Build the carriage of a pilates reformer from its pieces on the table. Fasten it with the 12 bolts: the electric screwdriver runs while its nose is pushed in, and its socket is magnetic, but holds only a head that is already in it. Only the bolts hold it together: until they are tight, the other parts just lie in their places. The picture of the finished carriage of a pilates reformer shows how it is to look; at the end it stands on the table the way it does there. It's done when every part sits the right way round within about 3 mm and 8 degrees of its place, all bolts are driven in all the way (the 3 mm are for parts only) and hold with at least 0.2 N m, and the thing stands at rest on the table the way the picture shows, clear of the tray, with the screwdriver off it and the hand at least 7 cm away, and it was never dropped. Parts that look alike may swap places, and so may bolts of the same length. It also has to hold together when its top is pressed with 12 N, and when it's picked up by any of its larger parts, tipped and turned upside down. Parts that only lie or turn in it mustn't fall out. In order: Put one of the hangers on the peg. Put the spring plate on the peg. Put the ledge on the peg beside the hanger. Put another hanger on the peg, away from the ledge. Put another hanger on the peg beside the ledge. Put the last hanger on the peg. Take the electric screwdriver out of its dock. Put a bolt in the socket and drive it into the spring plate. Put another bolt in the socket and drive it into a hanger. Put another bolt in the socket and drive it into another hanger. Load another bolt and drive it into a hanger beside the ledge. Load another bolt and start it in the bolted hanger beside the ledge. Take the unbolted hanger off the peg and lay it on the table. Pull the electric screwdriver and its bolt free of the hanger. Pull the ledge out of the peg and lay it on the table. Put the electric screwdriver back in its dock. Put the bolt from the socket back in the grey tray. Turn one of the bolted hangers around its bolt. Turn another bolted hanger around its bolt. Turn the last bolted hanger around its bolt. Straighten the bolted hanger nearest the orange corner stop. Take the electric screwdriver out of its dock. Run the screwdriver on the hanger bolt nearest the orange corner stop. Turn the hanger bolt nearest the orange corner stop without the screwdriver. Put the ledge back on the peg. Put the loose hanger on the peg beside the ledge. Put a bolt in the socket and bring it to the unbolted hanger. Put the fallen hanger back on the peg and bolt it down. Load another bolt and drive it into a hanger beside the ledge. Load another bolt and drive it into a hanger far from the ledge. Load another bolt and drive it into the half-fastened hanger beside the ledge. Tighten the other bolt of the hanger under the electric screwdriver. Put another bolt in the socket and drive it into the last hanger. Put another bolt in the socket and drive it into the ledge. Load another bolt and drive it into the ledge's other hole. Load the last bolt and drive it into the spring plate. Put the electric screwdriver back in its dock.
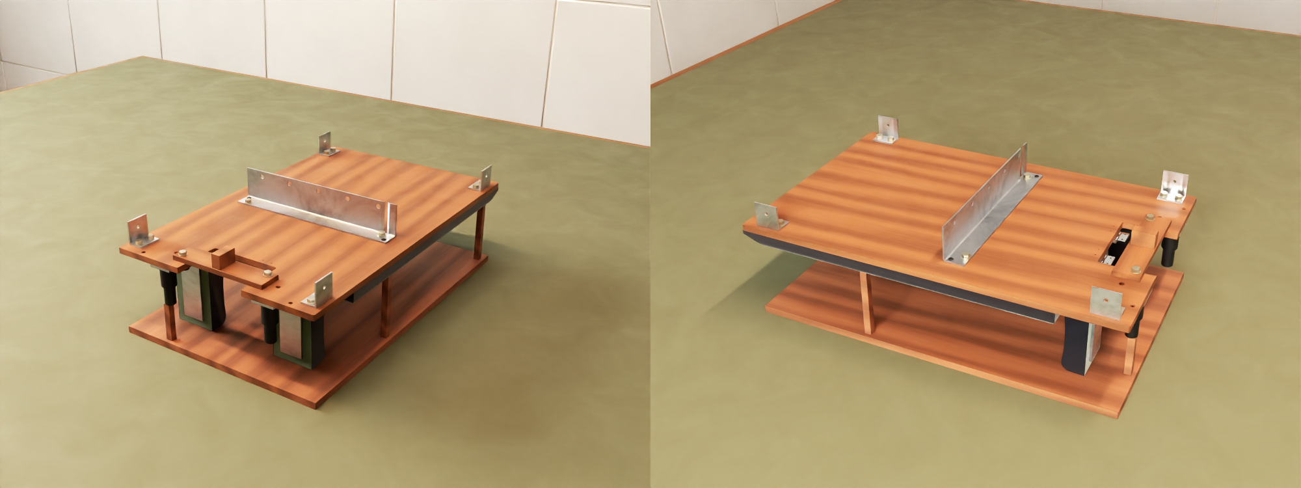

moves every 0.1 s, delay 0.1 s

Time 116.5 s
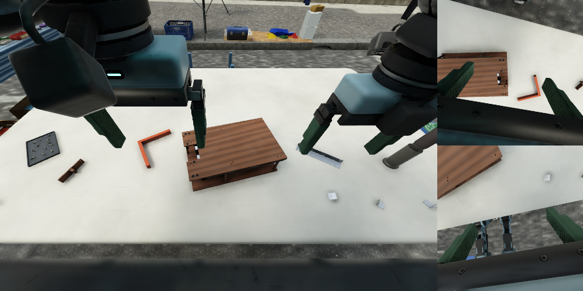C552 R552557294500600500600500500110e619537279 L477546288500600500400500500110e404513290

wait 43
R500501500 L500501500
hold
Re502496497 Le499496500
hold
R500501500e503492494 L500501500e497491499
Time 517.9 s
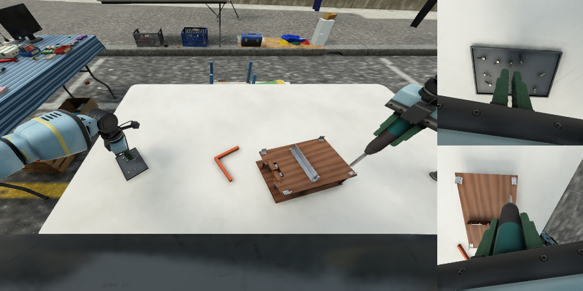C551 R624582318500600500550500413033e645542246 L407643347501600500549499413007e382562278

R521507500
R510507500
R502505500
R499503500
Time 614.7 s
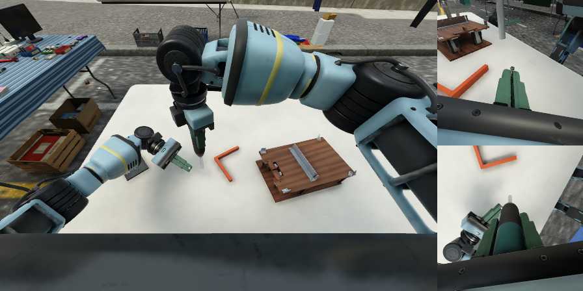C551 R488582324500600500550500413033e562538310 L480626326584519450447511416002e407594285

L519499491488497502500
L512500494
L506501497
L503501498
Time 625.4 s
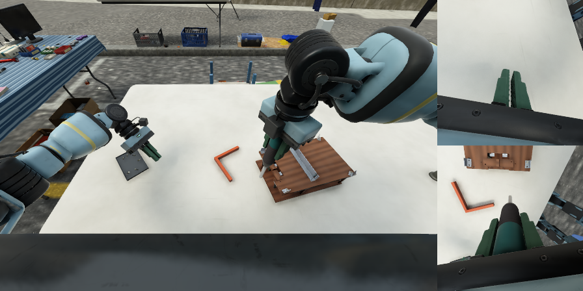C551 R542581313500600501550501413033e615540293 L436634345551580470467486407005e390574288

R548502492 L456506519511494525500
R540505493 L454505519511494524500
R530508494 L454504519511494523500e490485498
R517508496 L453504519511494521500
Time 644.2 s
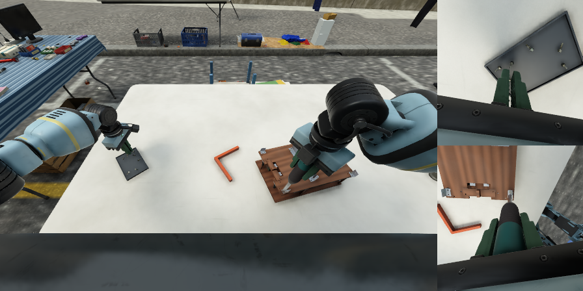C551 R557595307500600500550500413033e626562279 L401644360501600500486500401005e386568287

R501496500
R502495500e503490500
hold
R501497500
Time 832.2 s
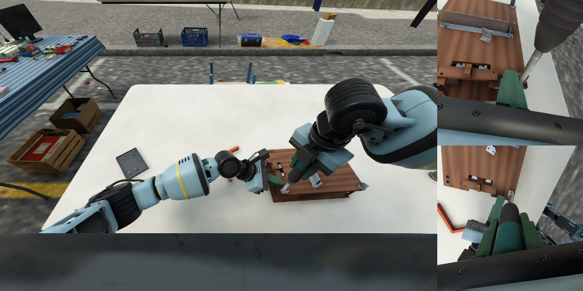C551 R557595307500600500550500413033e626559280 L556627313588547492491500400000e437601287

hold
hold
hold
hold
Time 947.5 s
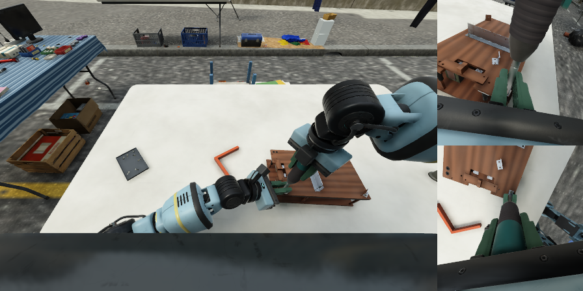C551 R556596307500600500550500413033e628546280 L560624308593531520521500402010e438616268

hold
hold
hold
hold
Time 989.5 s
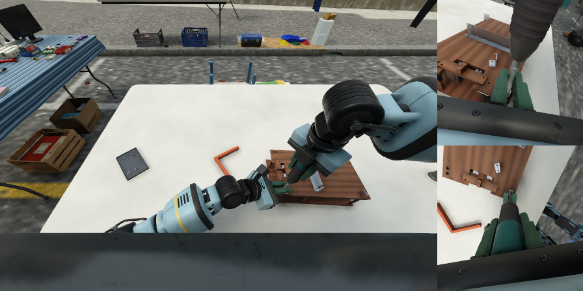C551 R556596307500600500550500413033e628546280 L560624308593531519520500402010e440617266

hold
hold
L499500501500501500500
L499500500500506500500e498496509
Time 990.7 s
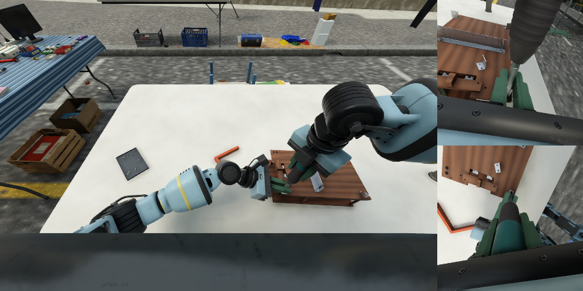C551 R556596307500600500550500413033e628546281 L560623307594531484483500402010e441608280

R500501500 L499500500500513500500
R500507500 L499500499500512500500
R501511500 L500499499500512500500
R501509500 L500499499500513500500
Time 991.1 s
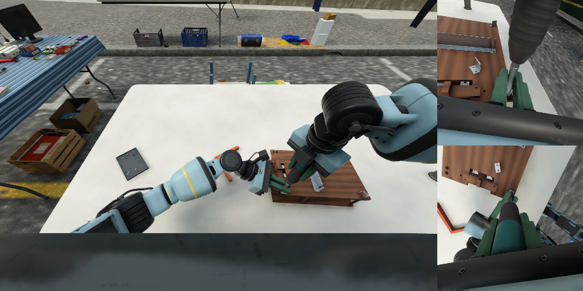C551 R556597307500600500551500414033e628546280 L560623306589530467465500406010e446605283

R501506500 L500499499500513500500
R501500500 L500499499500513501500
R501495500 L500499499500511501500
R501496500 L500499499500506500500
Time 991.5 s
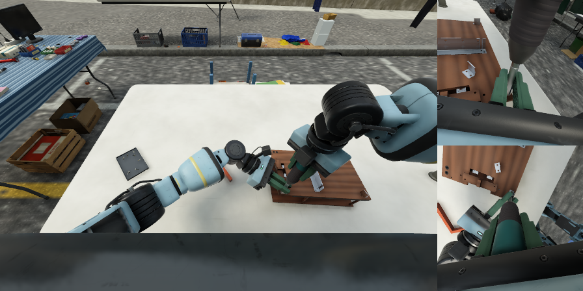C551 R556596307500600500550500413033e628546280 L560623306581531449447500415010e454600287

hold
hold
hold
hold
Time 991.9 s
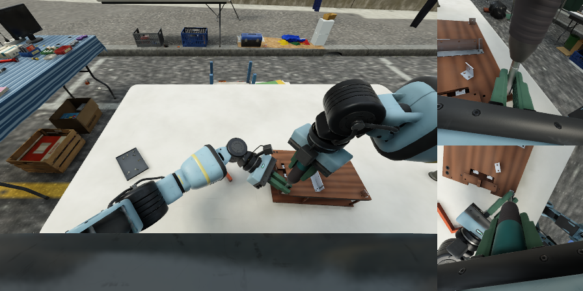C551 R556596307500600500550500413033e628546280 L559623306581531449447500415010e454599287

L500500500500500500514
hold
hold
hold
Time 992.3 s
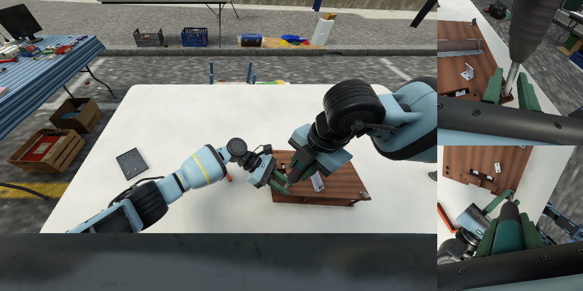C551 R556596307500600500550500413033e628546280 L560623306581531449447500415024e454599287

L499501500500499500500
L500501501500493500500
L501501501500487500500
L501501501500484500500
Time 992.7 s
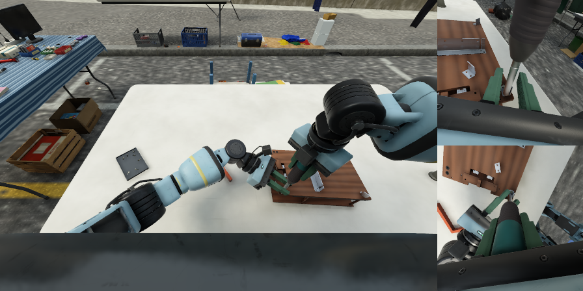C551 R556596307500600500550500413033e628546280 L560623306585531457455500411024e450602285

L500500502500482500500e476511491
L500500502500482500500
L500500502500483500500
L500500501499483500500
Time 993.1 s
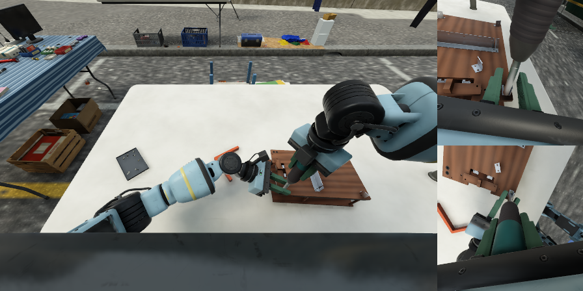C551 R556596307500600500550500413033e628546280 L560624307593531481480500402024e441607281

L500500501500483500500
L500500502500483500500
L501500502500483499500
L501499501500483499500e505522469
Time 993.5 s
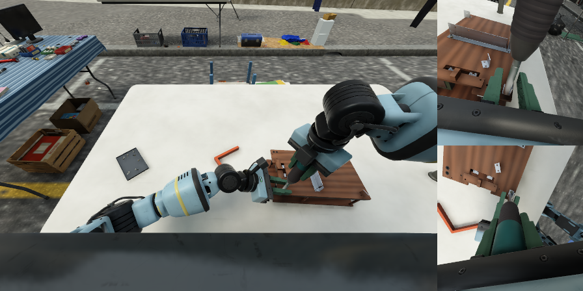C551 R556596307500600500550500413033e628546280 L560624308595531507508500400024e437611276

L500499502500484500500e513526459
L500500502500489500500
hold
hold
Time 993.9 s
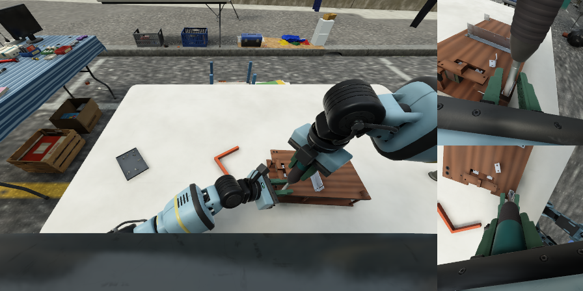C551 R556596307500600500550500413033e628546280 L560623308593531519520500402024e440618264

hold
hold
L500501500500500500476
hold
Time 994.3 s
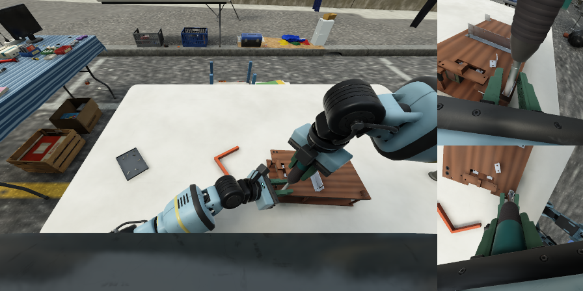C551 R556596307500600500550500413033e628546280 L560624308593531520521500402023e440618264

hold
hold
hold
hold
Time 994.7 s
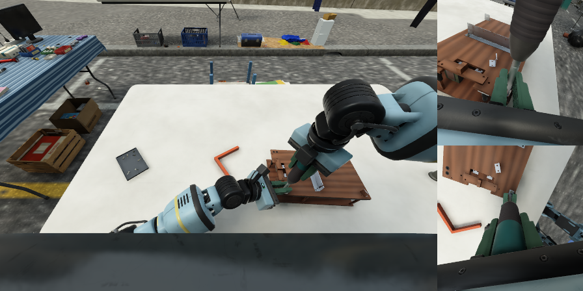C551 R556596307500600500550500413033e628546280 L560624308593531519520500402010e440618264

hold
hold
hold
hold
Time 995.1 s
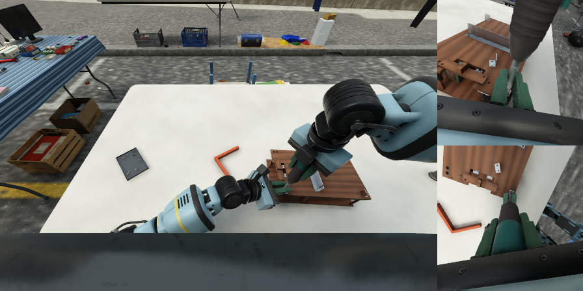C551 R556596307500600500550500413033e628546280 L560624308593531520520500402010e440618264

hold
L499500500500504500500e498496507
L500500499499510500500e497492515
R500504500 L500500499499513500500
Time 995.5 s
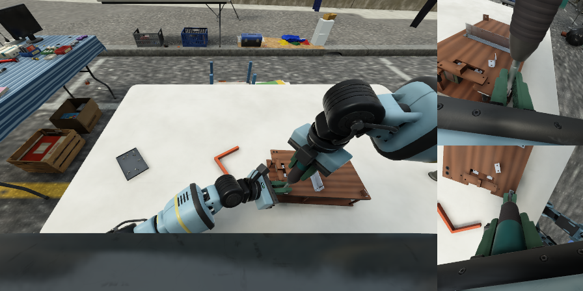C551 R556596307500600500550500413033e628546280 L560624308594531513514500401010e440616267

R500510500 L500500499500513500500
R500510500 L500500499500512501500
L500500499499513501500
R500502500 L500500499499513500500
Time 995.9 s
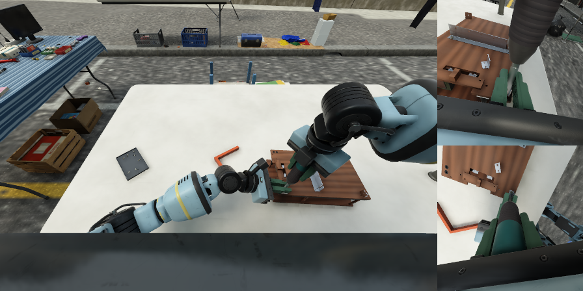C551 R556597307500600500551500414033e628547281 L560624308595531494494500400010e439611276

R500496500 L499500500500513500500
R500495500 L499500499500513500500
L499499499500512500500
R500504500 L499499499500512500500
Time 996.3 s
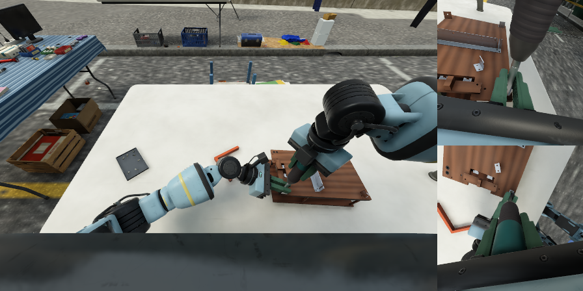C551 R556596307500600500550500413033e628546280 L560624307592530474473500404010e443608280

R500510500 L500499499500513501500
R500510500e501501499 L500499499500513501500
L500499499500512500500
R501503500 L500499499499512500500
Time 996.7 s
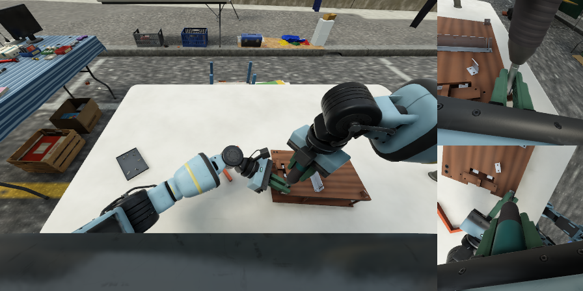C551 R556597307500600500550500413033e628546281 L560623306585531458455500411010e450603284

R501497500 L500499499500513500500
R500495500 L500499499500509500500
hold
R500499500
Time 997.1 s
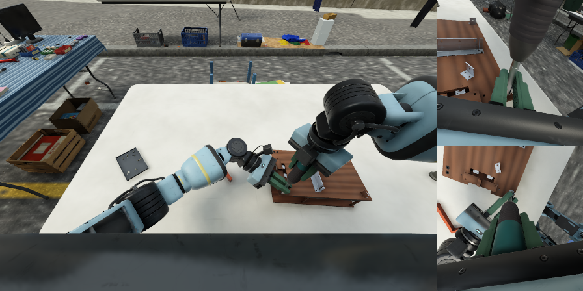C551 R556595307500600500550500413033e628545280 L559623306580530449446500416010e455599286

hold
hold
L500500500500500500514
hold
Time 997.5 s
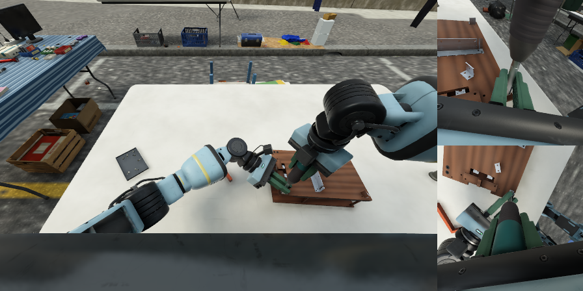C551 R556596307500600500550500413033e628545280 L560623306580530449446500416022e455599286

hold
hold
hold
L500500500500496500500
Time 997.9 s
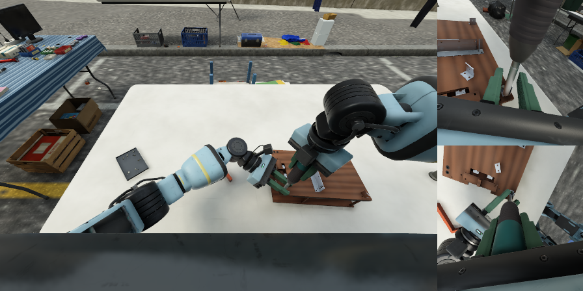C551 R556596307500600500550500413033e628545280 L560623306581531449447500415024e455599286

L500500501500492500500
L500501501500490500500
L500500501500490500500
L500500501500490500500
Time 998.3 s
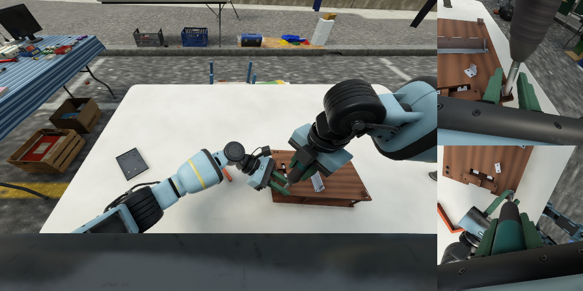C551 R556596307500600500550500413033e628545280 L560623306586531460458500409024e449603284

L501499501500489500500
L501500501500489500500
L500500501500490499500e487505494
L500500501500490500500
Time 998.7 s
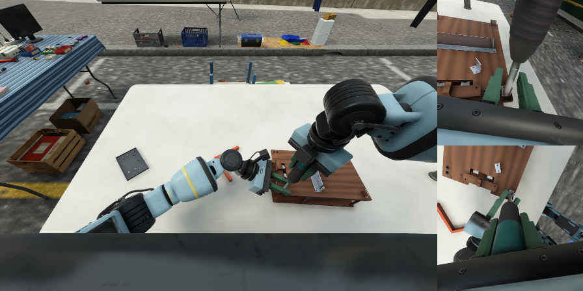C551 R556596307500600500550500413033e628545280 L560623307592531475474500403024e444606281

L500500501500489500500
L500501501500489500500
L500501501500490500500
L500500501500493500500
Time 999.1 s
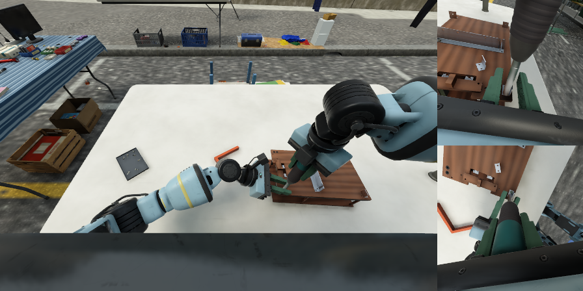C551 R556596307500600500550500413033e628546280 L560624307595531490489500401024e440609279

hold
hold
hold
hold
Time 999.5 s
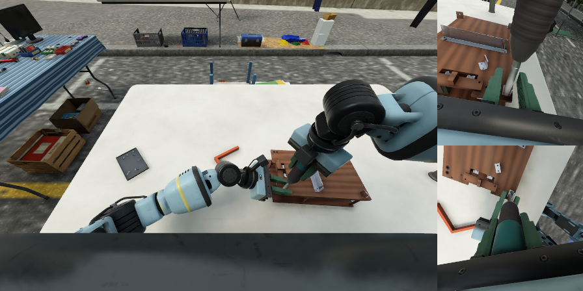C551 R556596307500600500550500413033e628546280 L560624307595531491490500400024e439609278

hold
hold
hold
hold
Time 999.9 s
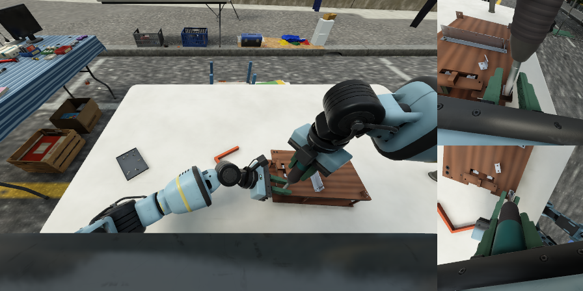C551 R556596307500600500550500413033e628546280 L560624308595531491490500400024e439609278

hold
hold
hold
hold
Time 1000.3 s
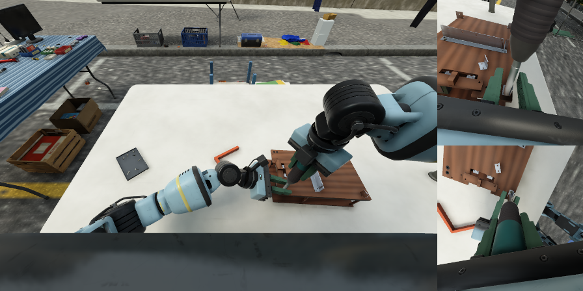C551 R556596307500600500550500413033e628546280 L560624307595531491490500400024e439609278

hold
hold
hold
hold
